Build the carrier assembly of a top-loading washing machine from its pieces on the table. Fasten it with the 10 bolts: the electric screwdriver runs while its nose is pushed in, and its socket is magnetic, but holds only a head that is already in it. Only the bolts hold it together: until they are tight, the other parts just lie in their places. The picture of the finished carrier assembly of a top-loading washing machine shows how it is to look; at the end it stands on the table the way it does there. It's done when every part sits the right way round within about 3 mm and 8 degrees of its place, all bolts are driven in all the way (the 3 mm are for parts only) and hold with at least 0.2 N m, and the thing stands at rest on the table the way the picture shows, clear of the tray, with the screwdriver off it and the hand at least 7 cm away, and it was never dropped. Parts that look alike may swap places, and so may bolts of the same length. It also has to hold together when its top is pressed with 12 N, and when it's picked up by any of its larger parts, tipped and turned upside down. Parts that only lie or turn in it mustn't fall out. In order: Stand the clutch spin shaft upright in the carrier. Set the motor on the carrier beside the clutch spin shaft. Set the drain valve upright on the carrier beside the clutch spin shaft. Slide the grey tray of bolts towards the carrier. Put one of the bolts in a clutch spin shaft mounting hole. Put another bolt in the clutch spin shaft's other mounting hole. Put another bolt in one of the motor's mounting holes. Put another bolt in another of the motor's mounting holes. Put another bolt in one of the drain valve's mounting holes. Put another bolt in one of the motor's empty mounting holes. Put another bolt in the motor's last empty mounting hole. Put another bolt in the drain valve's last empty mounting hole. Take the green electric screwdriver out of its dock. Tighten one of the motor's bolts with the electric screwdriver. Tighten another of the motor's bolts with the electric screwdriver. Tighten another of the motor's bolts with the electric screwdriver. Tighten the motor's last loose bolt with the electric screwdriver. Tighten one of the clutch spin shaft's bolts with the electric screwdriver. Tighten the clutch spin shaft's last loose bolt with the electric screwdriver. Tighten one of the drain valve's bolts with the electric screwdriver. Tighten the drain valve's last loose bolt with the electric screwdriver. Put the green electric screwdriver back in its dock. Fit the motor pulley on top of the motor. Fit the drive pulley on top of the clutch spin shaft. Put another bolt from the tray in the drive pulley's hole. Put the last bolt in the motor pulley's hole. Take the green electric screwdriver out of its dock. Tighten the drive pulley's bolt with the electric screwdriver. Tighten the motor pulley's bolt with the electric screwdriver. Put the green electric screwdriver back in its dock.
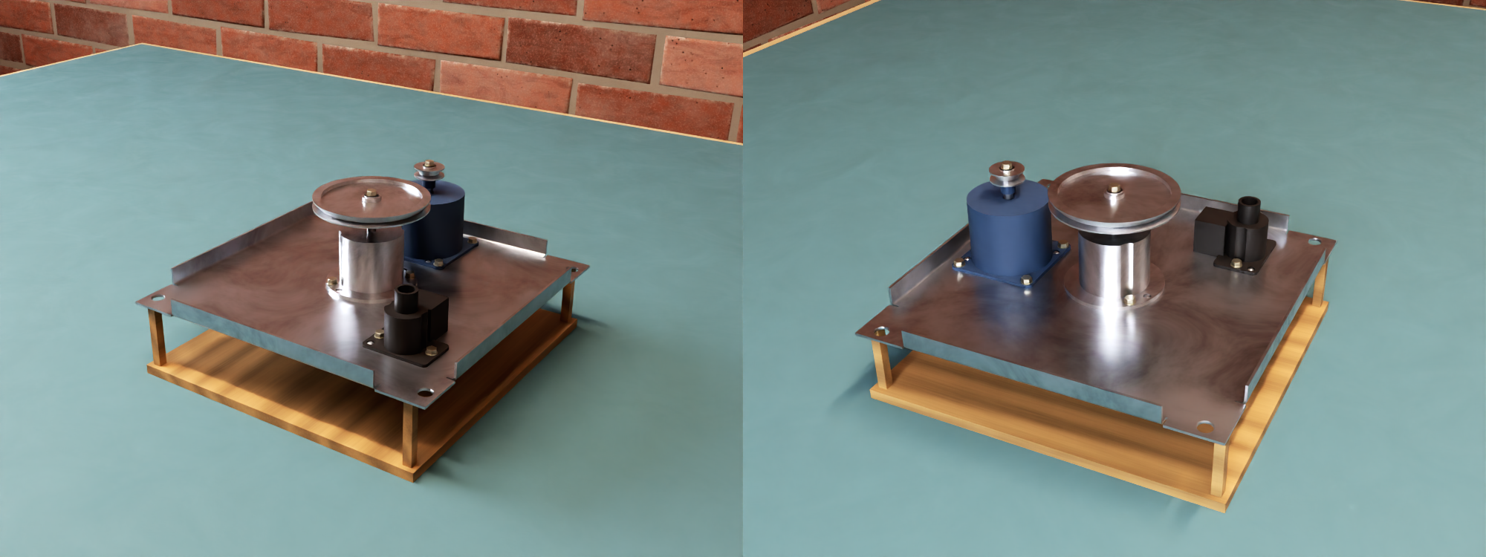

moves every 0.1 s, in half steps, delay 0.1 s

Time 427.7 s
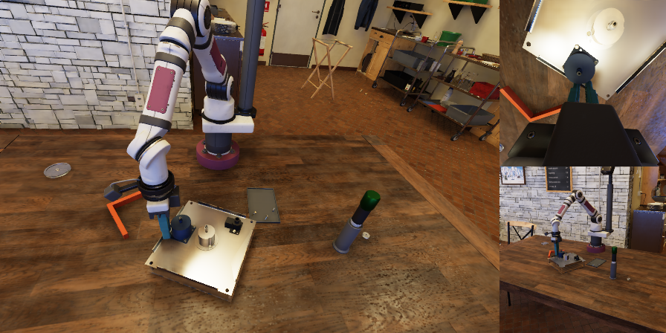C539 R461625336501600500523500403010

R492460497499496504500
R504452499498492510500
R528450500498488516500
R552454504495484521505
R571460509492478525500
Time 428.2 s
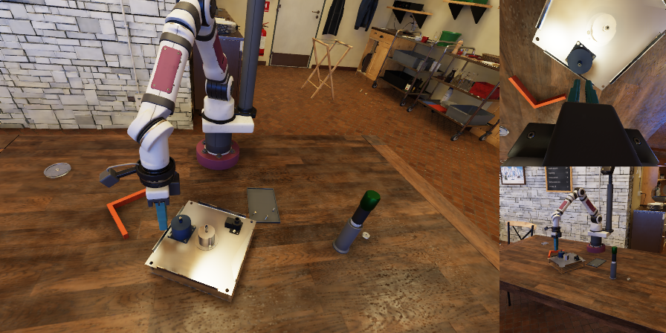C539 R462615335494600498528500404010

R581468515490476527500
R586478519488474528497
R587486524485472530500
R586492530483472530500
R584500535484472528500
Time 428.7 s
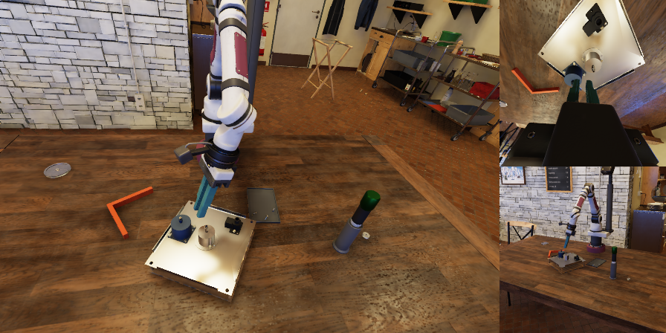C539 R485607340468593481551500414012

R583510537482472528500
R585518539480472525500
R582522543478470525500
R579524549476470523500
R575532550475470520500
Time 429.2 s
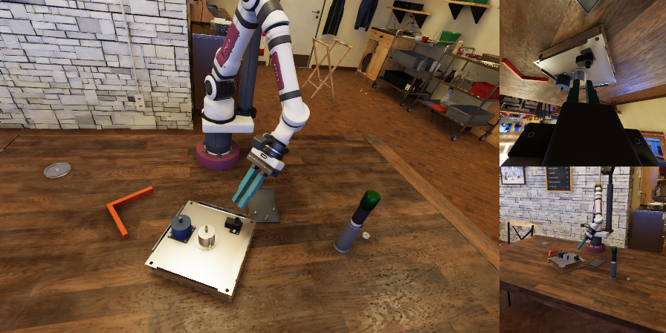C539 R507610351454576454572501430012

R571540551475472520500
R563550552475472518500
R555556553475474516500
R547562552476474512500
R541566549478476511500
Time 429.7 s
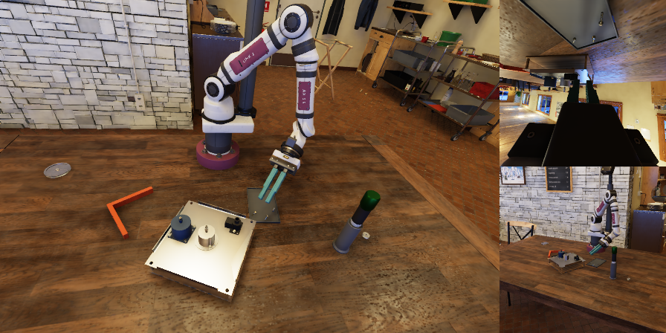C539 R524622365457552426587501450012

R532564543480480509500
R523556536485486506500
R512538524491490503500
R506522513498494502500
R503510505
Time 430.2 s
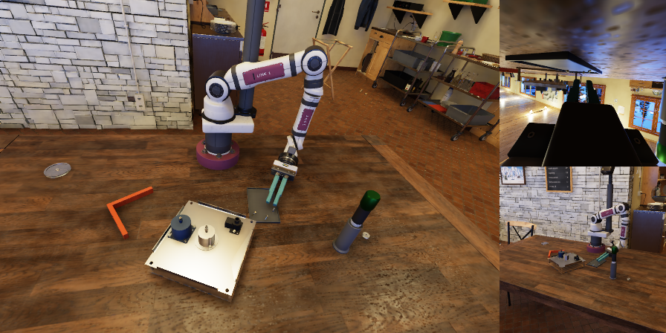C539 R531635374466537414593500464012

R500504500500500500500
hold
hold
hold
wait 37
R499500496500502500500
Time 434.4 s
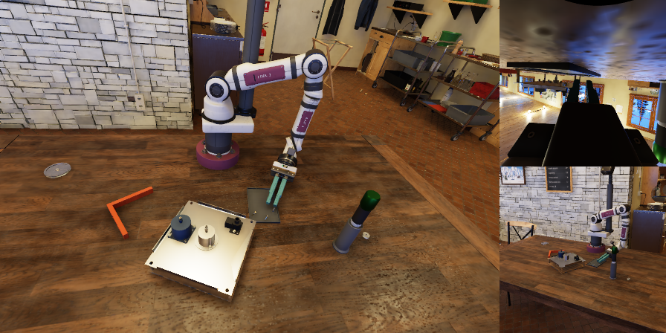C539 R531636374466537414593500464012

R494502487500504500500
R490502474500506500500
R485502465500508500500
R487506466500508500500
R490510472500506500500
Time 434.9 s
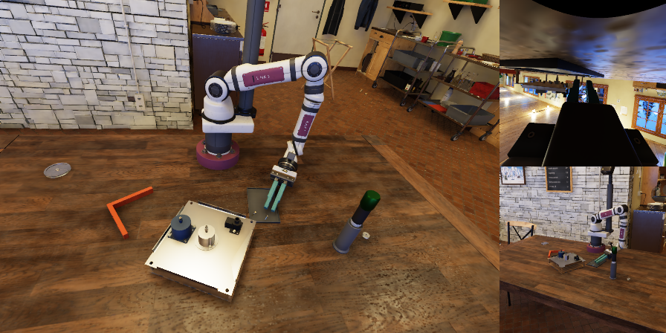C539 R528637367461538416591500458012

R493512483500504500500
R497512491
R499508496
hold
hold
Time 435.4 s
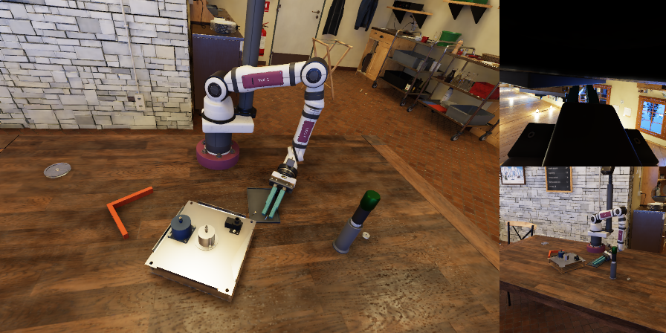C539 R527639365460538417590500457012

hold
R502500500500500500488
hold
hold
hold
hold
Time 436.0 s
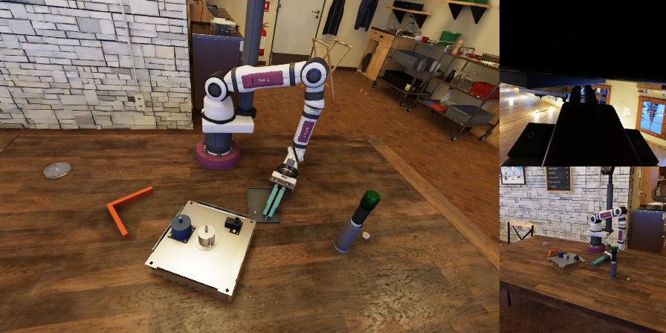C539 R527639365460538417590500457006

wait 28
R500496502
R498490500500502498500
R496482497500506490500
R495474495497510479500
R491470493495518465500
R485470490495528451500
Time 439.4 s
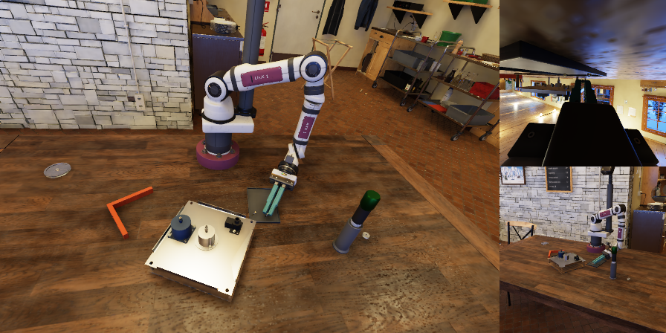C539 R527635364460541418587490452006

R481472489495536443500
R481476489493540440500
R481478489493542440500
R481480489495544441500
R481482489495546443500
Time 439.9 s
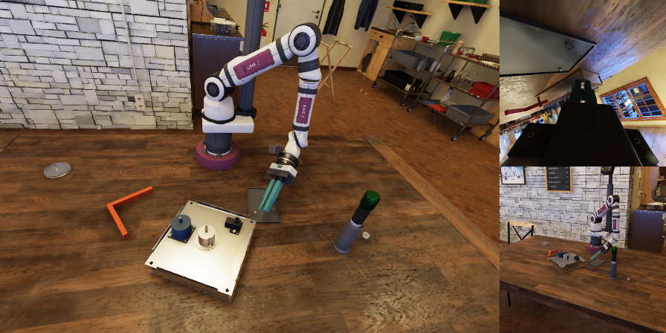C539 R522628361461559430549448429006

R481484491494548444500
R479486491494550446500
R479488491496552447500
R481486491496554449500
R483486491497556453500
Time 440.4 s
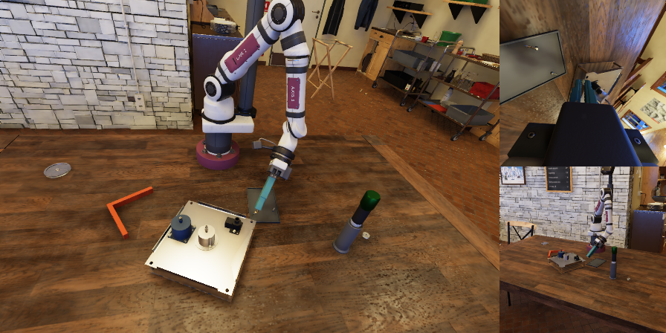C539 R517624359466575444482436425006

R483488493497556453500
R481490493499558455500
R481492493500560458500
R483492491500560458500
R483494493500560460500
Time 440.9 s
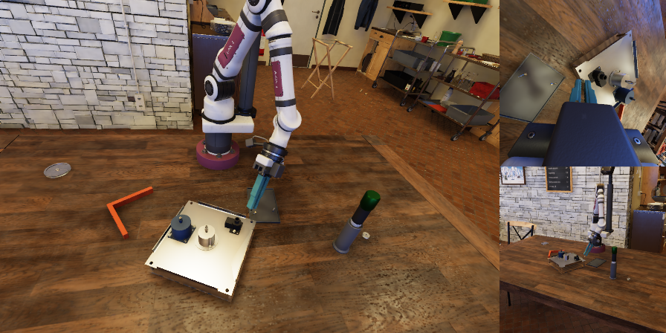C539 R513621356475588459424456453006

R481496495502562462500
R481496493504564462500
R483498493506562464500
R485504492507558469500
R487512490506550475500
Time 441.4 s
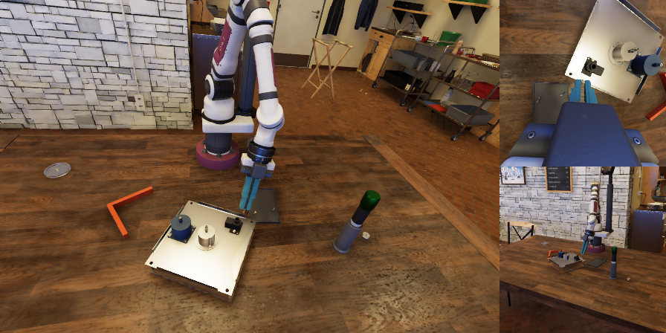C539 R508620354488595473401488505006

R490518488503536482500
R492520489502522490500
R495516491
R499510494
R500504498500500500500
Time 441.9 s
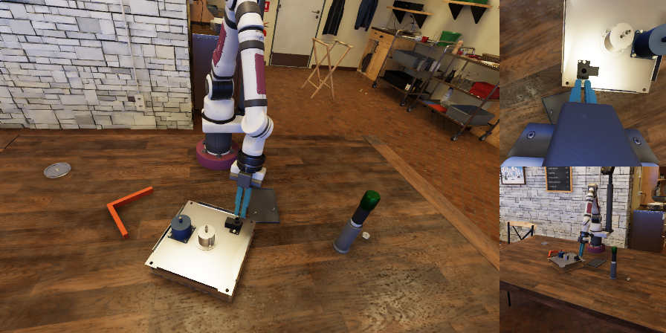C539 R506624351493597478404499528006

R500500500
hold
hold
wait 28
R500504498
R499506496
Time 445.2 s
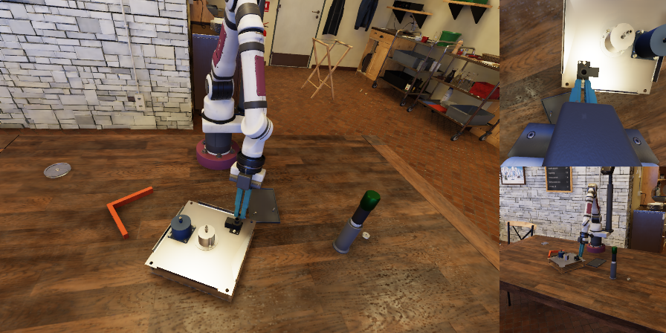C539 R506624351493597478404499528006

R498506498
R500504500
R500504500
R500504500
R500506500
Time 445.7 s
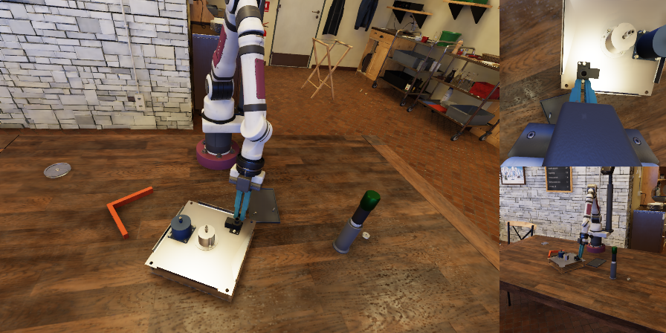C539 R506626350493597478404499528006

R500506500
R500504500
hold
hold
hold
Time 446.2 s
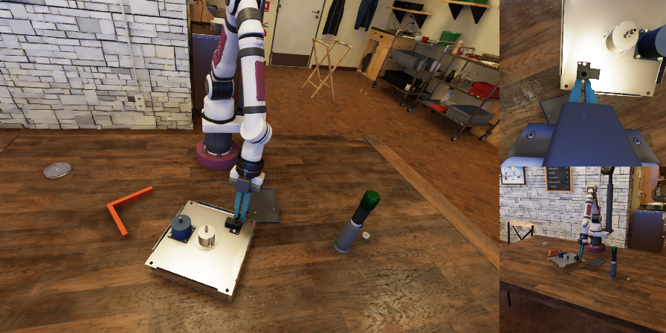C539 R506627350493597478404499528006

hold
hold
hold
hold
hold
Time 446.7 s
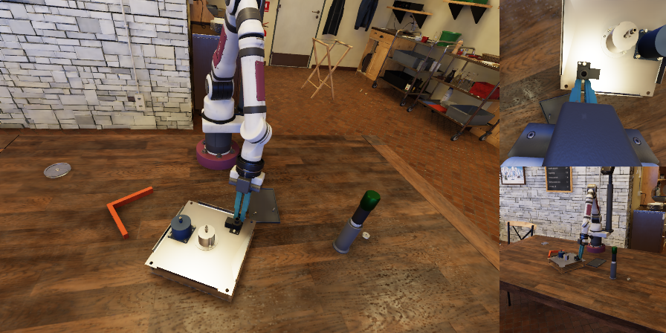C539 R506627350493597478404499528006

R500502500
R500504500
R500504500
R500504500500500498515
R500504500500500498504
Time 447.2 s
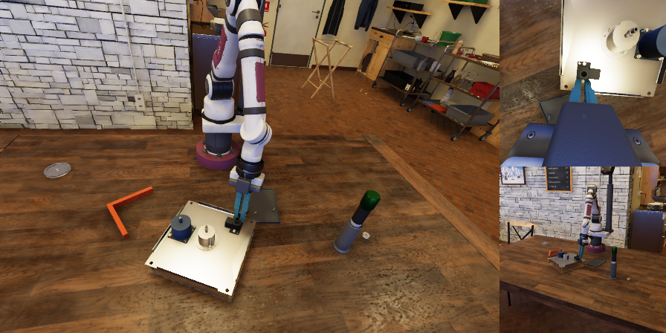C539 R506628350493597478404500528006

R500502500500500500500
hold
hold
hold
hold
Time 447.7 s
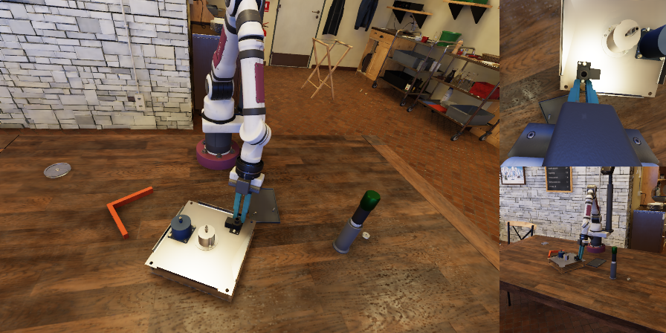C539 R506628350493597478404500528010

hold
hold
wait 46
R500498500
R502496502
R504490503
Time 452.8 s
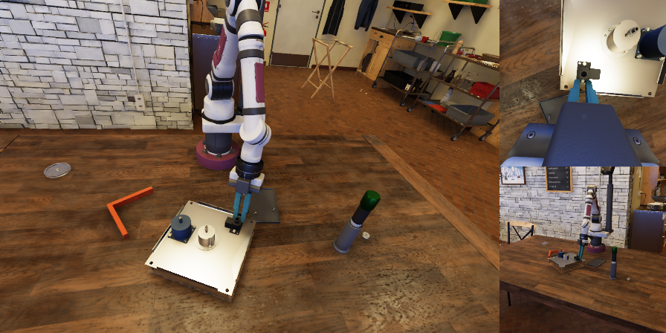C539 R506628350493597478404500528010

R510476502500496500500
R521460497498492500500
R538446490498484500500
R553438482498478500540
R566436476498472500540
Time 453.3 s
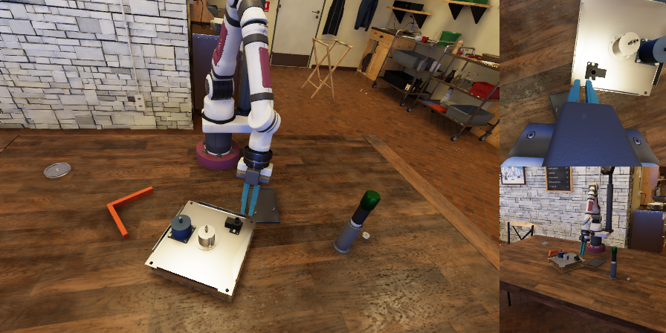C539 R512618349495597476402500520010

R577436473496468499540
R585438475496468497532
R589442477496468497500
R592442480496466497500
R594444484496466497500
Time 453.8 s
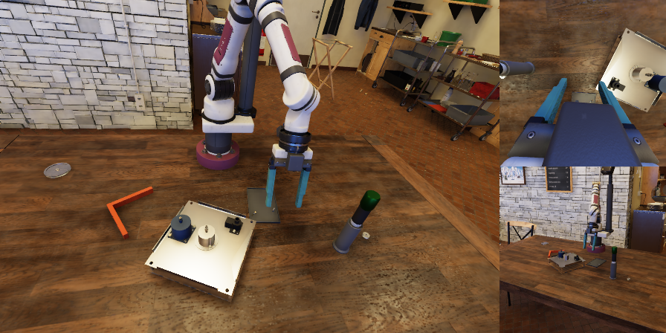C539 R536599343504596473401500488062

R597448489496466497500
R598450493494466497500
R600454497494468497500
R601460501494468497500
R600464507496468497500
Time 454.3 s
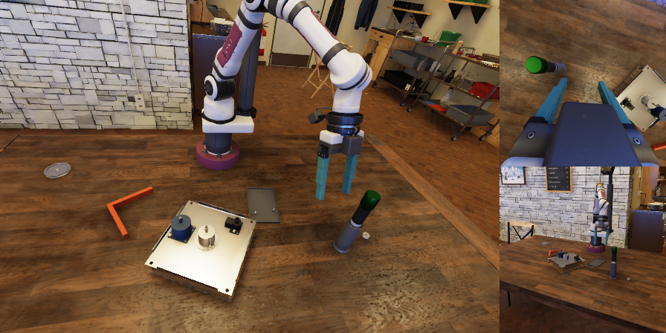C539 R562587342513595471409500459062

R595466511496470497500
R577478510496474497500
R556490507496482497500
R534498503498490498500
R516500502
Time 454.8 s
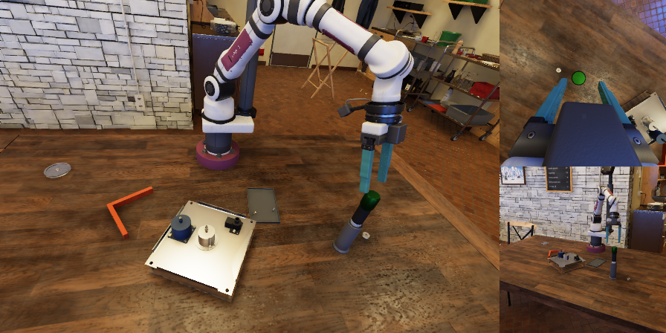C539 R579581344518594472418499443062

R506502501498498498500
hold
hold
hold
hold
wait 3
